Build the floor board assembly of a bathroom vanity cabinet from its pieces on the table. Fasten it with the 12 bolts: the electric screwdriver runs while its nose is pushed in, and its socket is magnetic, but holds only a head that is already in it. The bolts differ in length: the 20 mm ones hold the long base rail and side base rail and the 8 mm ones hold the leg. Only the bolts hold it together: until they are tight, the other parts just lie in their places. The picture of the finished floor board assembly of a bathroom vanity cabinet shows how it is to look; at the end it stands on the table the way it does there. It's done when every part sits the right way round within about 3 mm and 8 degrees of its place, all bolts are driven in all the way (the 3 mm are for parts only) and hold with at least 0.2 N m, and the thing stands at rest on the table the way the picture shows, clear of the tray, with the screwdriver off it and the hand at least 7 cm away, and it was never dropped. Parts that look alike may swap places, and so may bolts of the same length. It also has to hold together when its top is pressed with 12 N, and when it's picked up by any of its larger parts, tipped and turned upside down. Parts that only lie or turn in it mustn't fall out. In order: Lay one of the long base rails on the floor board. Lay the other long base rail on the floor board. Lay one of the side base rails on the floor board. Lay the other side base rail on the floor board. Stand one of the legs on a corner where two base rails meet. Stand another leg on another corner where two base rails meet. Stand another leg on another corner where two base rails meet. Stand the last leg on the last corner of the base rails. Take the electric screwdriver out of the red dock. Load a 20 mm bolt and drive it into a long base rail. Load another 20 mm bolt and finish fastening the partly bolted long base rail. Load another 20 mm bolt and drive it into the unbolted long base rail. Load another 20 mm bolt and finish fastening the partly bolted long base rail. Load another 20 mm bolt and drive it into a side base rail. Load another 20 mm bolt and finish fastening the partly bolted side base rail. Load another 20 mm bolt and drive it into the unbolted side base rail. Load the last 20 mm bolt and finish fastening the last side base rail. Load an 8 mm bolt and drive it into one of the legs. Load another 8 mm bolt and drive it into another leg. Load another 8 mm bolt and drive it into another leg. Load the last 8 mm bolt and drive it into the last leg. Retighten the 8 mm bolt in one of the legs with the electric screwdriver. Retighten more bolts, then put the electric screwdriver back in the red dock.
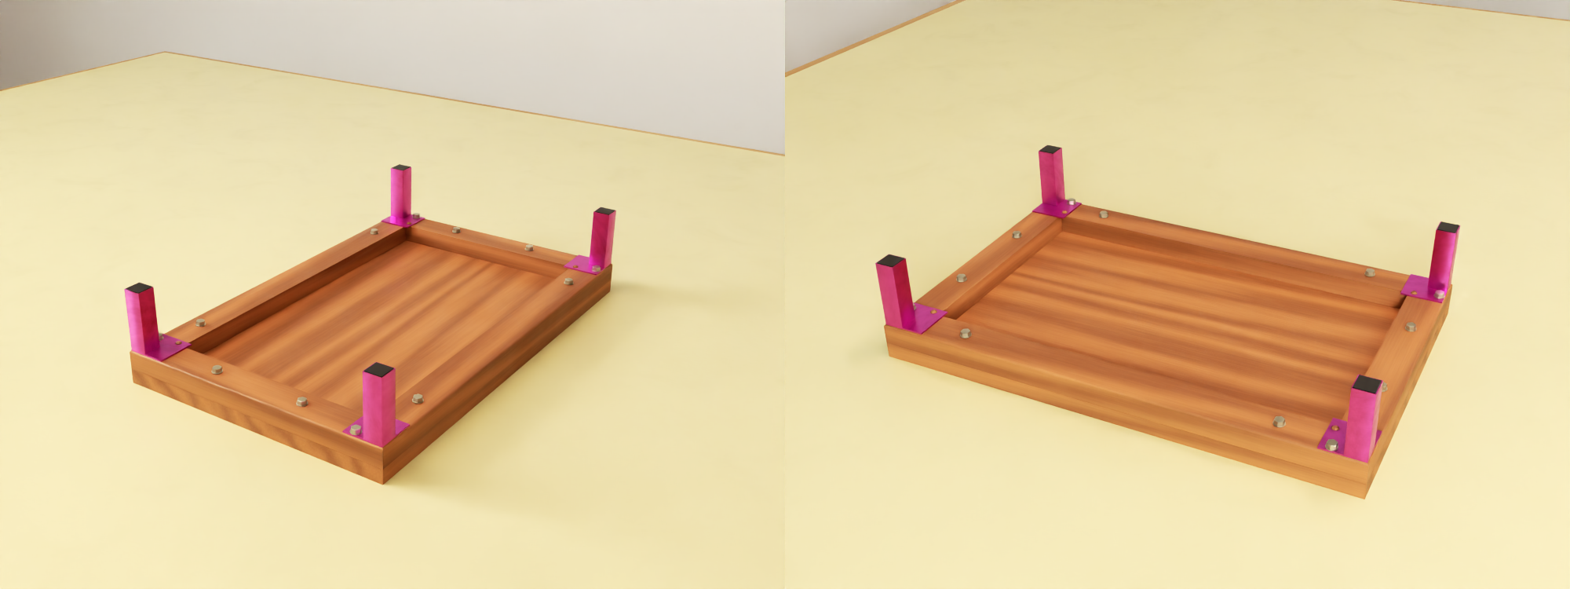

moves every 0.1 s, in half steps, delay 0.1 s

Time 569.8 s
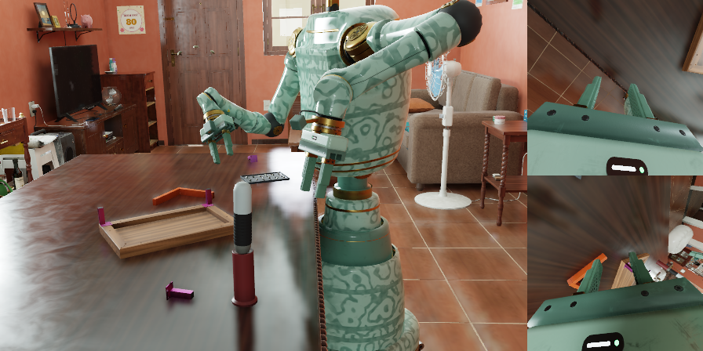C514 R464595668521574436570443457050e505580746 L522582527475596489457499590050e598497541

R516508597506548462494
R516508597506546462500e549478580
R516506594506544462500
R514506595505544461500e552470569
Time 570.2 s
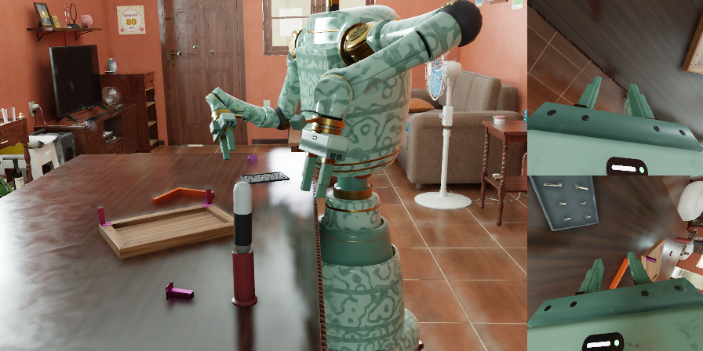C514 R468596689517572433534432435044e515577764 L522582527475596489457499590050e598497541

R513508597505544461500
R516508597503544459500
R517508598503542459503e550458557
R517506596505540458500
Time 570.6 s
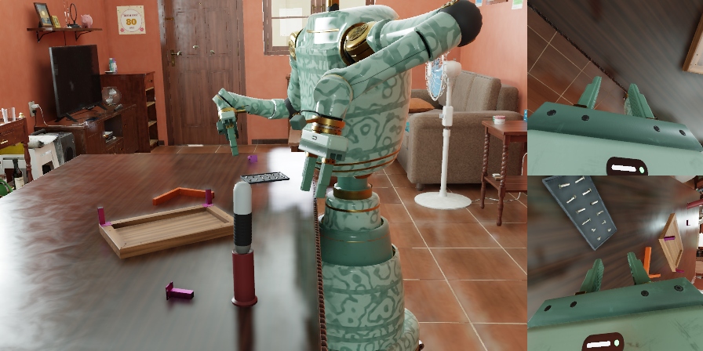C514 R471598710515569430489430429044e527569779 L522582527475596489457499590050e598497541

R517506593505540458494e536454545
R516508594505540458500
R517510593505538455493e525454537
R518510594505538455500
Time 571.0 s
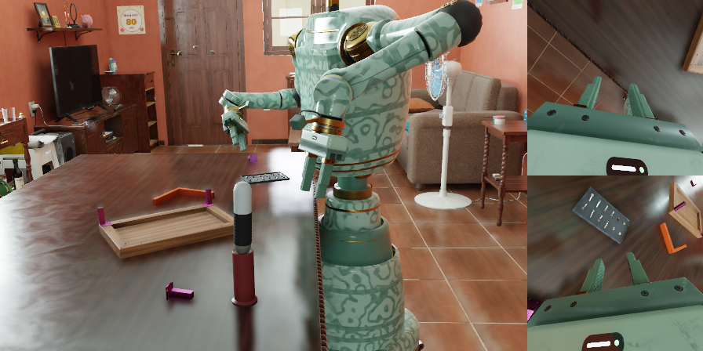C514 R475599730514567427447443437041e536559789 L522582527475596489457499590050e598497541

R518508594505536455500
R518508594506536454500e503450530
R516510594508534452500
R516510586506530456500
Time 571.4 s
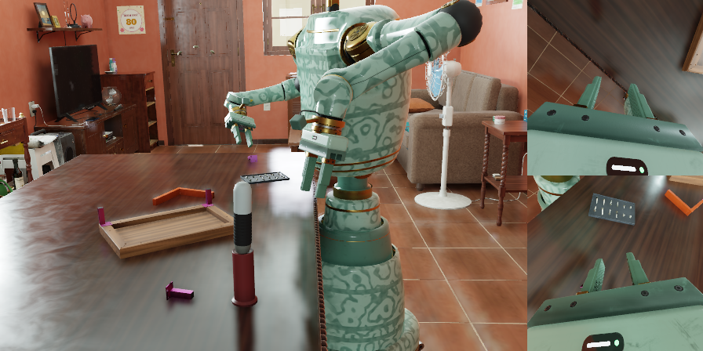C514 R479600751516564425416469455040e539548796 L522582527475596489457499590050e598497541

R514506571506526465503
R512504551505518473500
R507502534504510483500
R504500516503504492496
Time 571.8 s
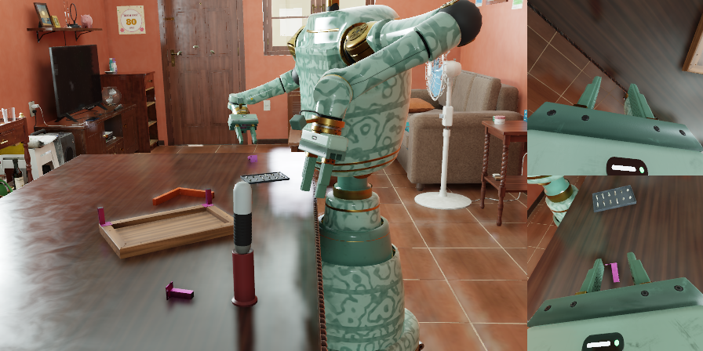C514 R482601766519562424404495472043e537540800 L522582527475596489457499590050e598497541

R501500504
R500500500500500500500e503508497
hold
hold
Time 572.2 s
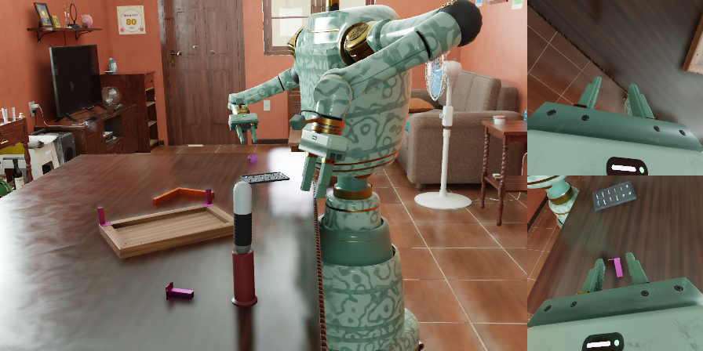C514 R482601768519562424403499474039e536539801 L522582527475596489457499590050e598497541

hold
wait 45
R500500500500500500497
R501508501500500500507
R504518502500500500490
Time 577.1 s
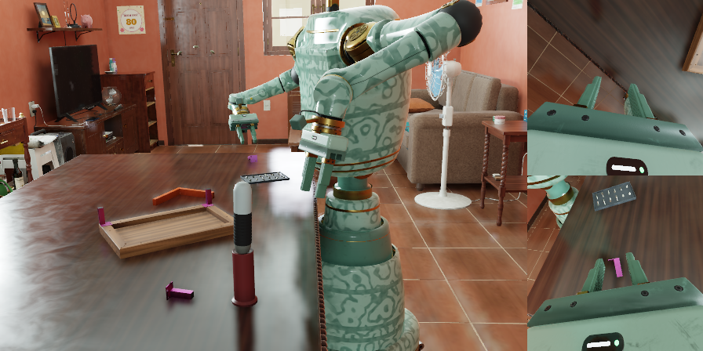C514 R482601768519562424403499474037e536540800 L522582527475596489457499590050e598497541

R504532502500500500494
R501546501
R499550501
R500546500
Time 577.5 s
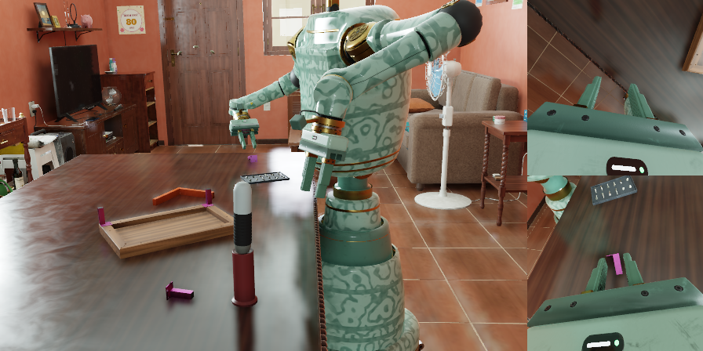C514 R482608769520562424403499474030e535543799 L522582527475596489457499590050e598497541

R501534501
R501524501
R501514501
R501504501500500500503
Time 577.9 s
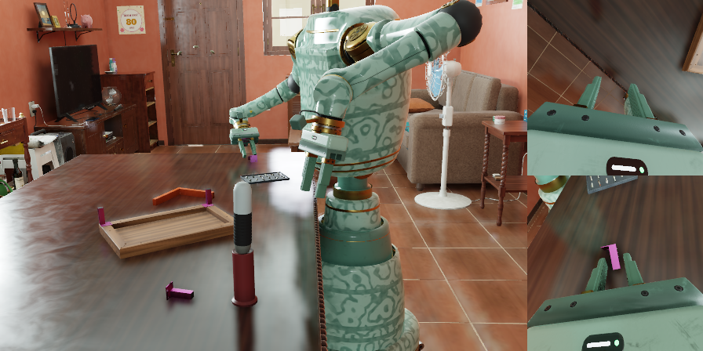C514 R482616769519562424403499474030e532548797 L522582527475596489457499590050e598497541

hold
hold
R500500500501500499467
hold
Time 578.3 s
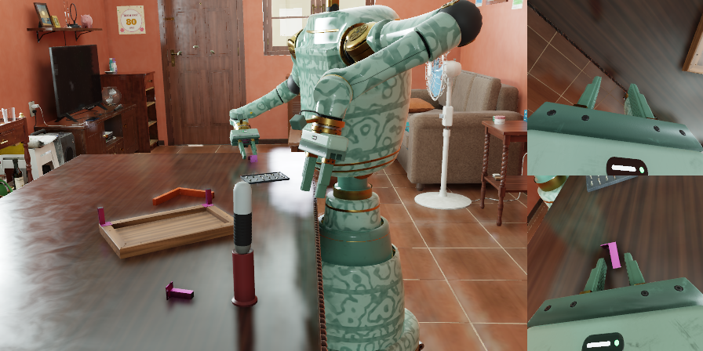C514 R482617769519562424403499474033e532548796 L522582527475596489457499590050e598497541

hold
hold
hold
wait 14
R500496500 L499500501
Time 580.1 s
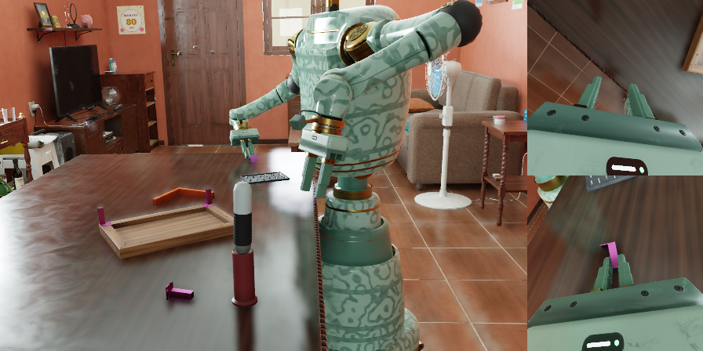C514 R482617769520562424403499474012e532548796 L522582527475596489457499590050e598497541

R500492500 L497500506500502500500
R500482500 L494500511500504500500
R500470497500500503500 L488498519500506500500
R500462492501498504500e518482508 L480498529500508500500
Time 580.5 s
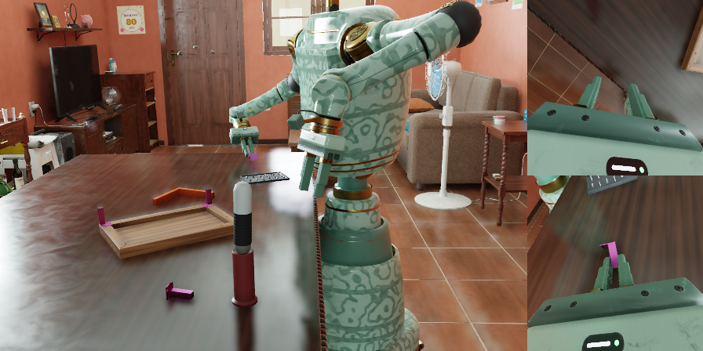C514 R482613769519563424403499474012e534545798 L520582529475596490459499591050e597498540

R498460477504496507500 L474498537500510500500
R495466462509492513500 L470498544500514500500
R490476442513488520500 L467500549500516500500
R488482427516484526500e524516491 L462500551500516500500
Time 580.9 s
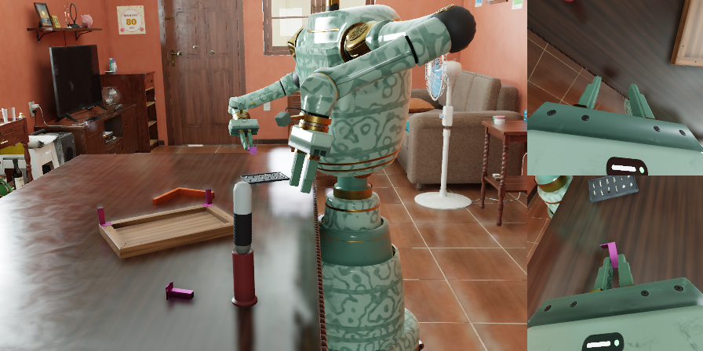C514 R482607762518568429405493469012e537543799 L515581537474596492467499594050e594500539

R487484417517482530500 L459500556500516500500
R485484413520482533500 L459500556501516501500
R485484413520482533500 L462500556501516501500
R484484414518482532500e489524488 L462500556500516500500
